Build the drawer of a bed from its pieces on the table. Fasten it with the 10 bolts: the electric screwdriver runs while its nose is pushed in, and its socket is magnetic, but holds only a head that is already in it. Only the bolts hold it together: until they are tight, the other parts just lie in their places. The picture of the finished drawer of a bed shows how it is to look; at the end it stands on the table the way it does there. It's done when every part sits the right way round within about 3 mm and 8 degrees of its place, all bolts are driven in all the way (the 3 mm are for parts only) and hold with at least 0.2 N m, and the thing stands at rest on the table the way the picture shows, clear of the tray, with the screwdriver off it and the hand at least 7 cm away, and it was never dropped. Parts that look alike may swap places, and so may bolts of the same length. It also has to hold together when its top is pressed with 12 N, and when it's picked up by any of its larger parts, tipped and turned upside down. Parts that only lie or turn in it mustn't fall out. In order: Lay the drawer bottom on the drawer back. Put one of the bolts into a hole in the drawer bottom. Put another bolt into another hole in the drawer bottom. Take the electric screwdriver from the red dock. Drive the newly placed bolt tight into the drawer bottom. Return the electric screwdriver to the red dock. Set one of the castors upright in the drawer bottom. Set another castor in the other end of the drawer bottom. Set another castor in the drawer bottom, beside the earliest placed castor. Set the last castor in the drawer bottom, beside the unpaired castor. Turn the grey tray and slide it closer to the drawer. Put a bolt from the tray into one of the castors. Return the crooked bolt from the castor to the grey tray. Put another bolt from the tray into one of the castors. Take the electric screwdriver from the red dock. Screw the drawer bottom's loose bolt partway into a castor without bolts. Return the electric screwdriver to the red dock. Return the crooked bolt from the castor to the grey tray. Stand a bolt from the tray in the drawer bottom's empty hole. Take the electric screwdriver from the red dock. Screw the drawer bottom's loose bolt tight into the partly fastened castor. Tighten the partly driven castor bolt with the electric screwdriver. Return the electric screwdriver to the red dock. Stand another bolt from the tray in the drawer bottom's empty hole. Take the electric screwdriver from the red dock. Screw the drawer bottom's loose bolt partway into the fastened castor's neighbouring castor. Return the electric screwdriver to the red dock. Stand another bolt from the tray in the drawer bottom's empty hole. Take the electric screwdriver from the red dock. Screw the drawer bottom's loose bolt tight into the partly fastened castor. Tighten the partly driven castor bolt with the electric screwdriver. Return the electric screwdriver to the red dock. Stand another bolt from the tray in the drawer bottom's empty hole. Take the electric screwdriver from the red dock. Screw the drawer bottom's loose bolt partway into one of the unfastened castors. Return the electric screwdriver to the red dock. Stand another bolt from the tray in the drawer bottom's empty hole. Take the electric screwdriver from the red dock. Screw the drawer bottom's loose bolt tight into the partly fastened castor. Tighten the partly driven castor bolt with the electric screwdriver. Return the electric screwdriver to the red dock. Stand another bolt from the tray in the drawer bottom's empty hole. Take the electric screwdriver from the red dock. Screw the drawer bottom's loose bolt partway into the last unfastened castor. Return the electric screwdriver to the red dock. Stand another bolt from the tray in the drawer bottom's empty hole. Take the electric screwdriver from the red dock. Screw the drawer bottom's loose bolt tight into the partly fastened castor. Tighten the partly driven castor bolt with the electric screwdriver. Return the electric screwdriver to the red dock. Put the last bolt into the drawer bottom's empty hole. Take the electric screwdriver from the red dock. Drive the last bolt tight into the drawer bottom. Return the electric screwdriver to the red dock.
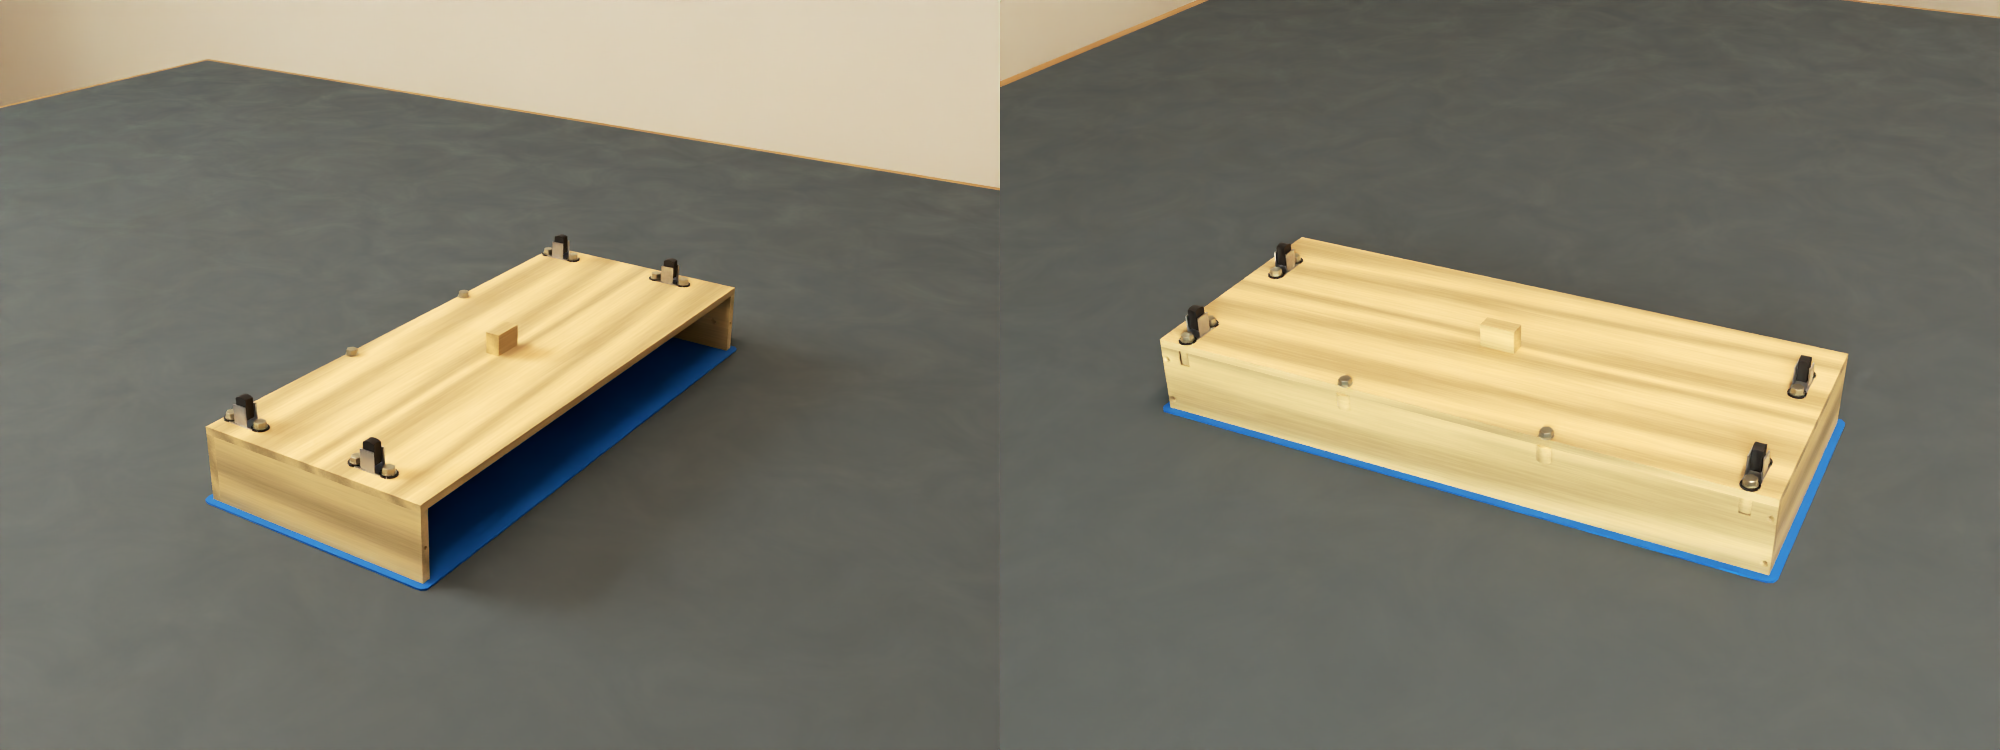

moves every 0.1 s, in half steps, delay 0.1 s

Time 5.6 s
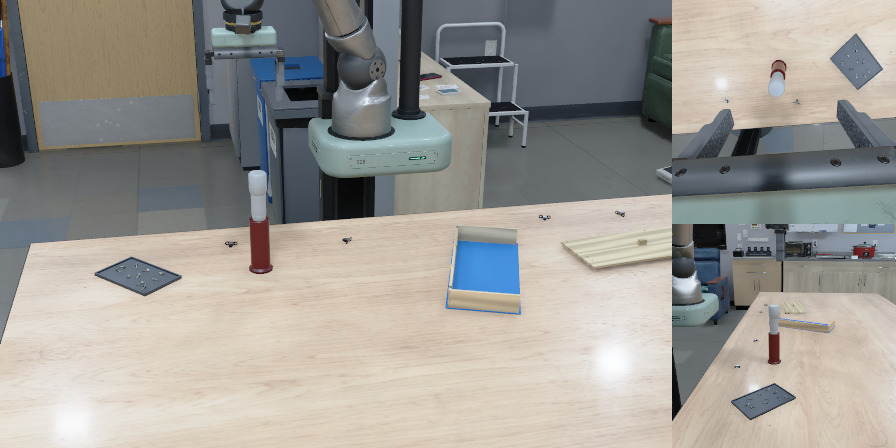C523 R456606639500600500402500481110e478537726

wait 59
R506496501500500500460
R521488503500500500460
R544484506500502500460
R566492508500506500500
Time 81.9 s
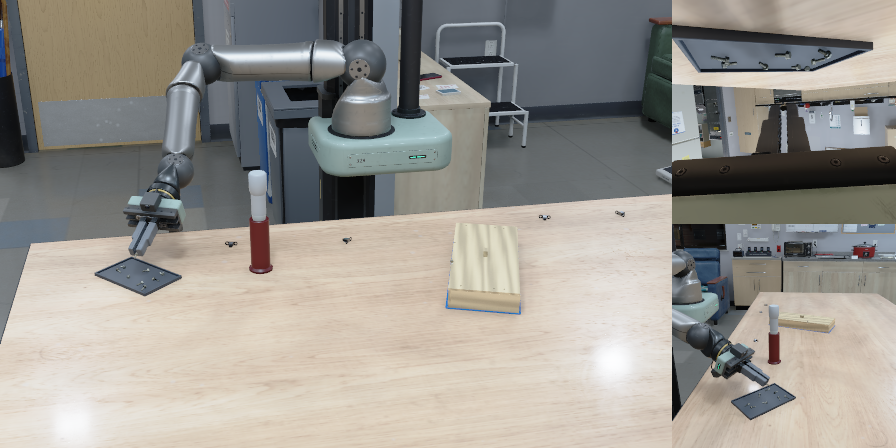C523 R399675634478542412597501476006e418609767

R503404500522500495500
R502408499528500493500e563316435
R502410496529500491500
R502410496529500491500
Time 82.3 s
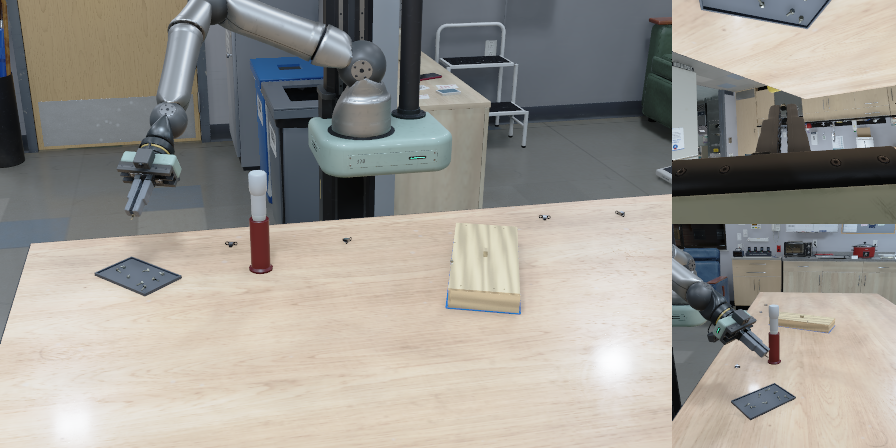C523 R400657634481557420597500477006e425580758

R506408498529500494500
R516404497531500493500
R530404501533500493500
R545412504533500493500e615438441
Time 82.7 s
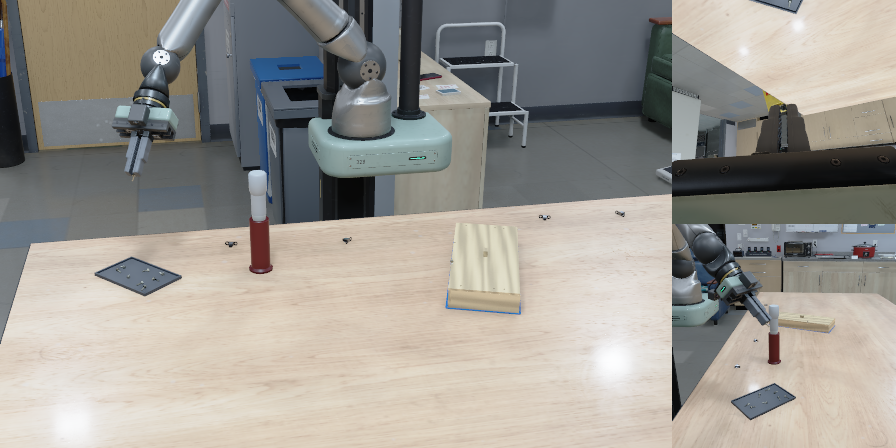C523 R404634634485576437597500477006e460544733

R559426508535500492500
R573446510535500492500
R587462508535500492500
R591478510536500494500
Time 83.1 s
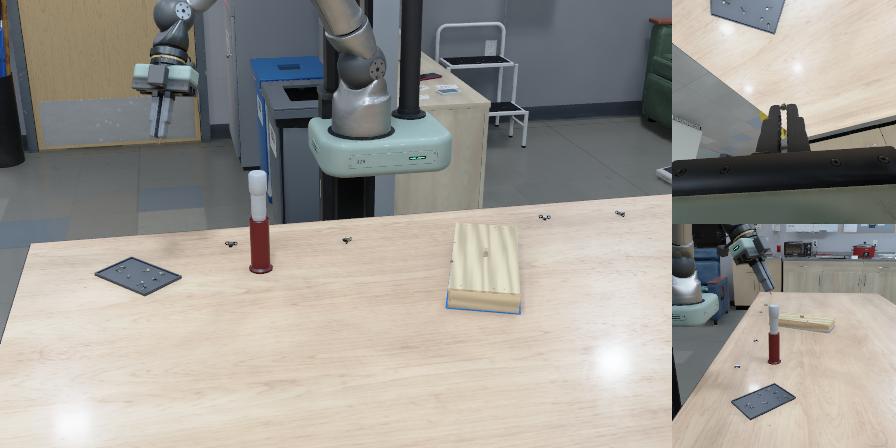C523 R420620636490590457597500477006e479536728

R591492510536496494500
R586504510533488493500
R579508510529480494500e514504486
R576508507527476496500
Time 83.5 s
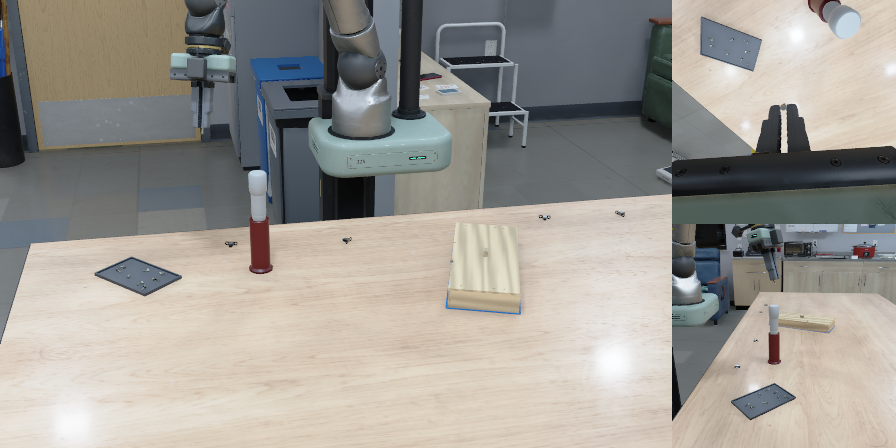C523 R439618638496598479599501485006e487534725

R576506504529476497500
R579506505527476498500
R578506506526476500500
R576504507526474500500
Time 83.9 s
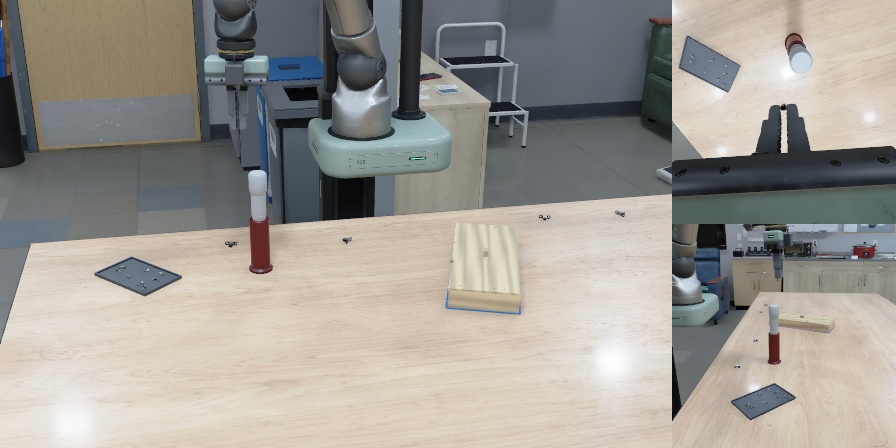C523 R456619640499600498600501503006e491535721

R578502506527474501500
R577500509525476502500
R583500512521474503500e522498492
R592500515510470502500
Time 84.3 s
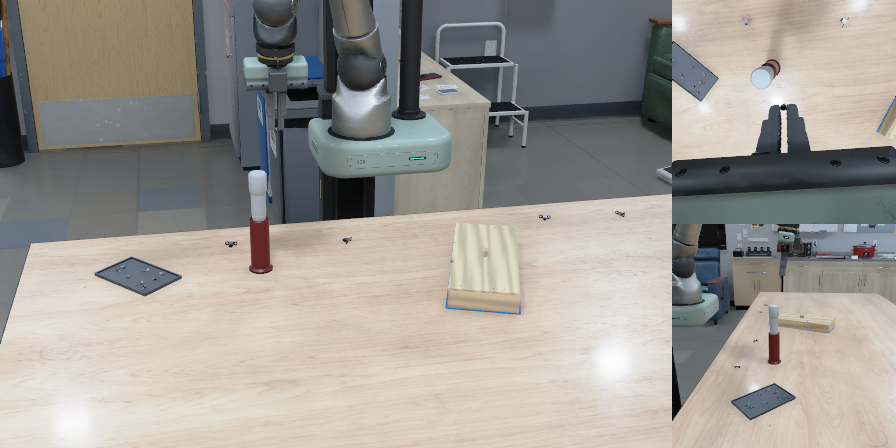C523 R474620642496599516597500523006e496536717

R599498517503470500500
R599500517500470500500
R598502515500468500500
R598500512502468499500
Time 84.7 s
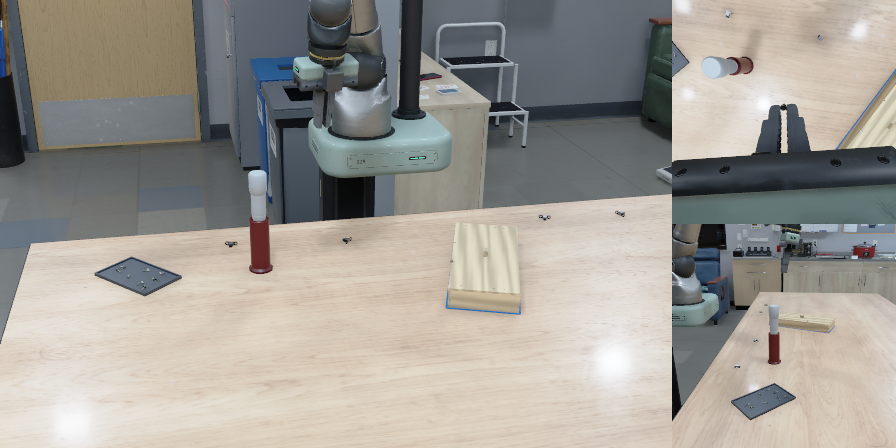C523 R493620645492598516590501543006e502532721

R601498510502468499500
R601500510500468500500
R603500511499468498500e520496509
R602502514499468498500
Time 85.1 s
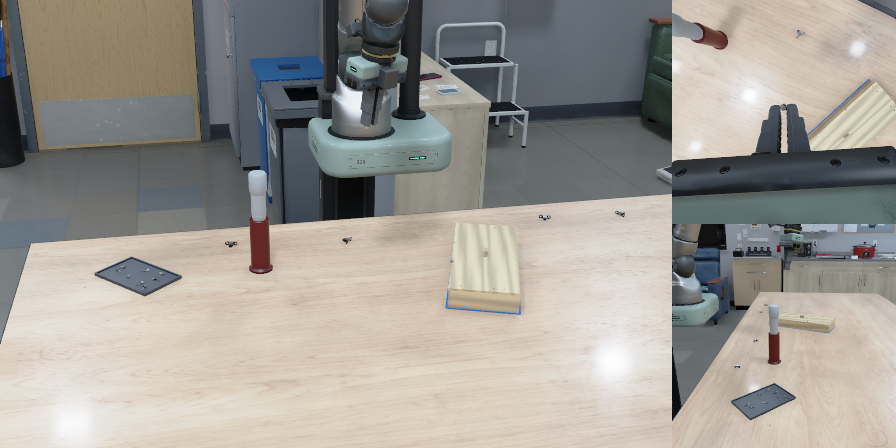C523 R518619648488598513575501567006e510530724

R600508514500470500500
R602514517500468500500
R598526518502468499500
R586544517502468499500
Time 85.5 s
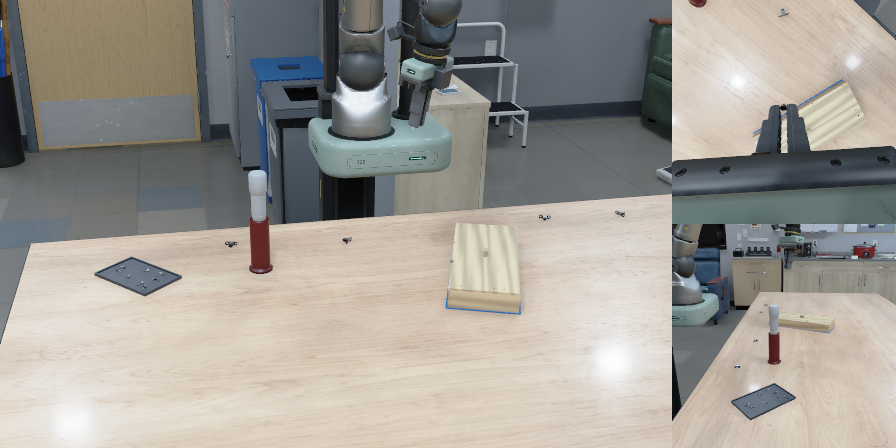C523 R540623652485598510556500583006e516531724

R577560512499468498500
R562574509499470498500
R548586507500470500500e513524456
R534594503500470500500
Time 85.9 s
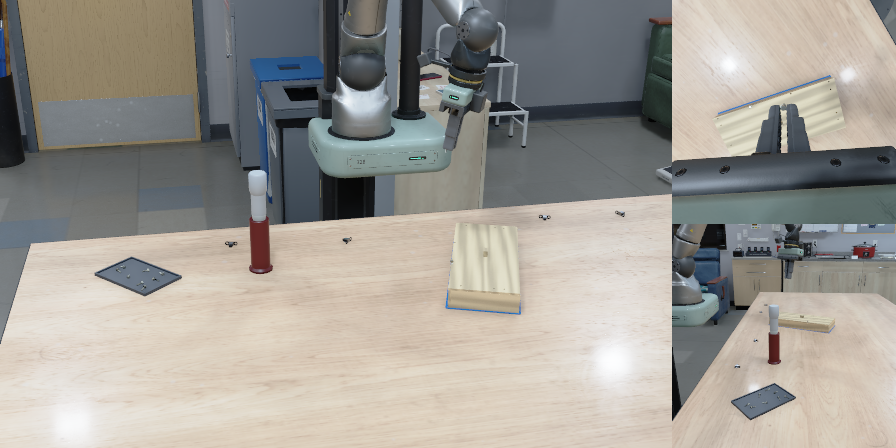C523 R553636654483598507538500593006e520533719

R520596502499474498500
R508598504499480498500
R504592502500486500500
R500580500500490500500
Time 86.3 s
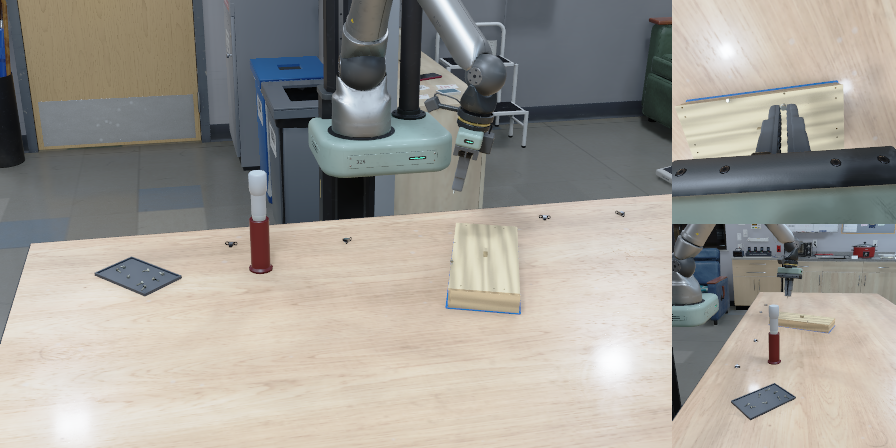C523 R557660655482598504519500598006e524542706

R500564500e506528466
R499548498
R499532498
hold
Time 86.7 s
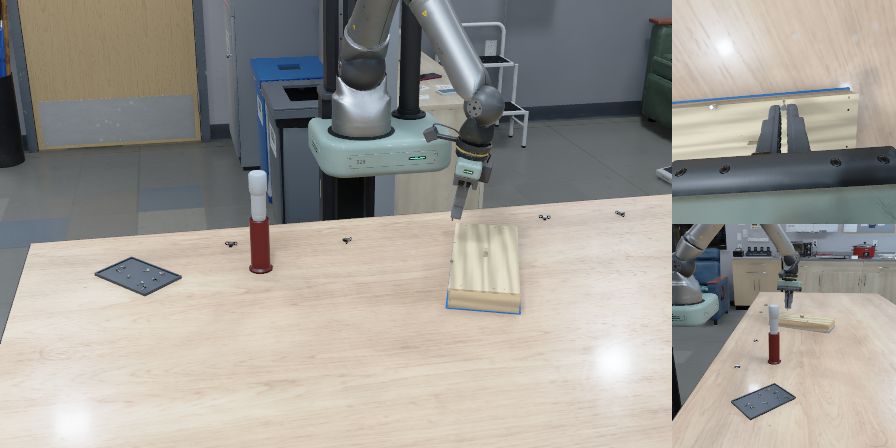C523 R557671655482598503517500598006e526547700

hold
hold
R500500500
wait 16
R502504499
R506516498499498498500
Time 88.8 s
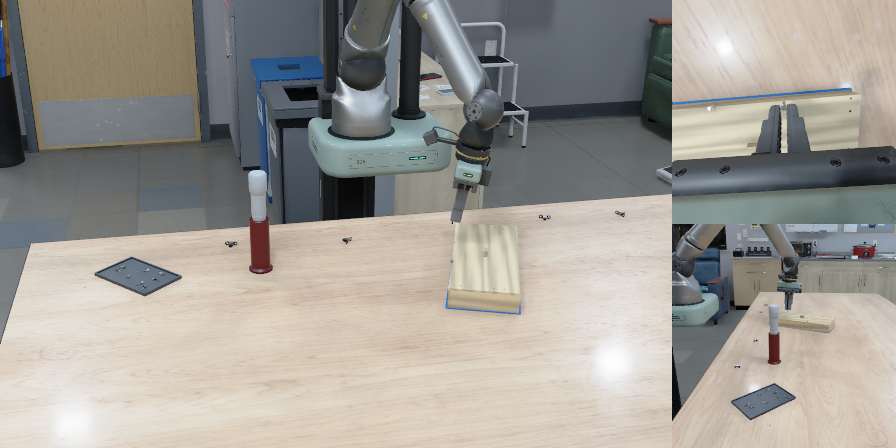C523 R557672655482598503517500598006e526548699

R509528498496498498500
R509530498
R506526498497500500500
R500522497499500498500
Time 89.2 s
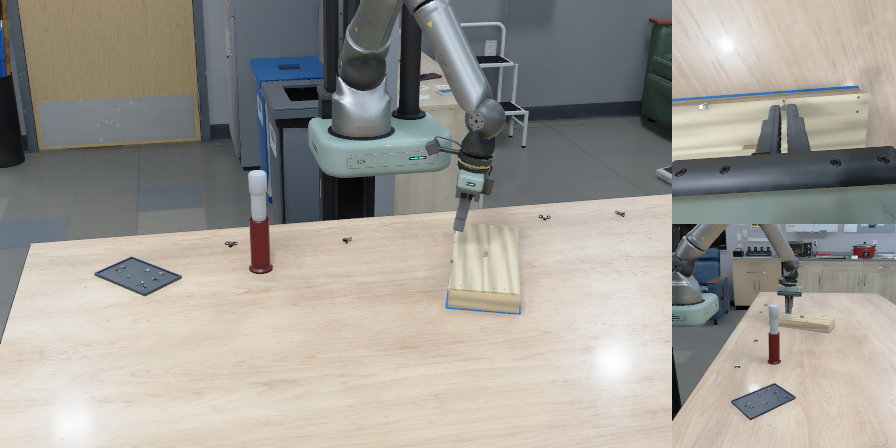C523 R559678654483599501517502599006e529551697

R500518500
R500512500
R501510502
R498510501
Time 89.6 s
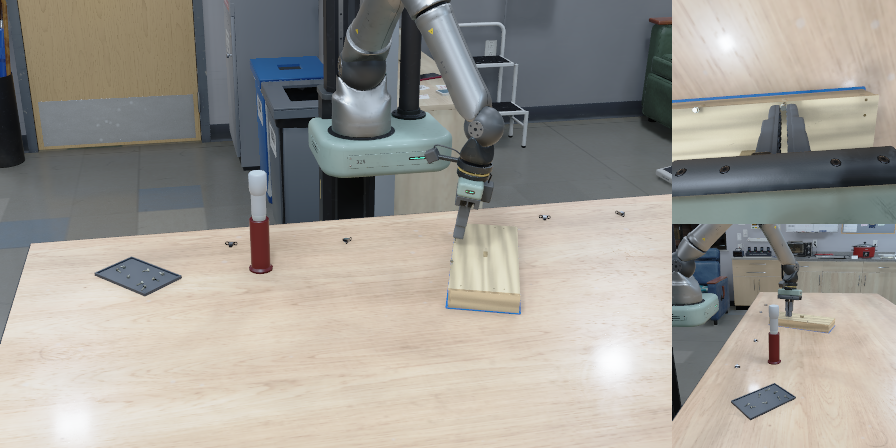C523 R559681654484599501516502599006e529552696

R500510500
R500506500
hold
hold
